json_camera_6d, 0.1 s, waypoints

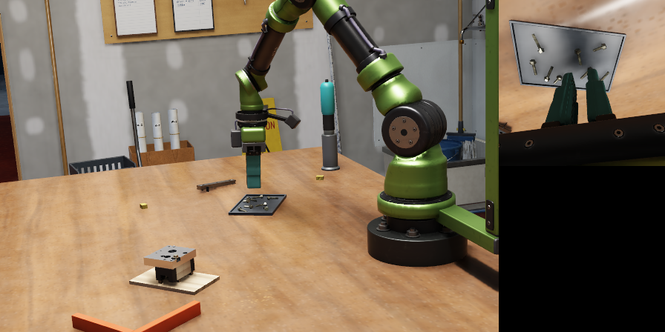R 9 33 1666, 2 98 21, 5 21 -98, 16. Camera 455, -7 -97 -22
{"arm": {"position": [0.009, 0.033, 1.666], "rotation": [0.999, -0.033, 0.042, 0.048, 0.213, -0.976], "gripper": 0.016}}

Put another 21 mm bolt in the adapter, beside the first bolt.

{"arm": {"position": [0.013, 0.036, 1.667], "rotation": [0.999, -0.022, 0.028, 0.032, 0.207, -0.978], "gripper": 0.016}}
